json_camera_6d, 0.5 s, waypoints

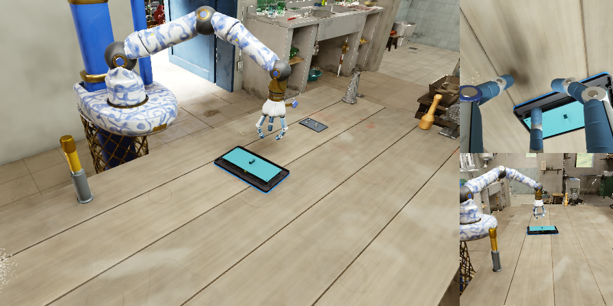R 159 -76 1169, -6 82 56, -12 55 -82, 57, tips 0 -45 147, 28 16 146, -29 17 147. Base. Camera 679, 4 -82 -57
{"arm": {"position": [0.159, -0.076, 1.169], "rotation": [0.991, 0.115, -0.065, -0.118, 0.554, -0.824], "gripper": 0.057, "thumb": [0.000, -0.045, 0.147], "index": [0.028, 0.016, 0.146], "middle": [-0.029, 0.017, 0.147]}, "base": [0.000, 0.000, 0.000]}

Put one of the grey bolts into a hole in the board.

{"arm": {"position": [0.180, -0.097, 1.196], "rotation": [0.997, 0.000, 0.073, 0.060, 0.569, -0.820], "gripper": 0.120, "thumb": [0.000, -0.068, 0.147], "index": [0.059, 0.034, 0.146], "middle": [-0.059, 0.034, 0.146]}, "base": [0.000, 0.000, 0.000]}
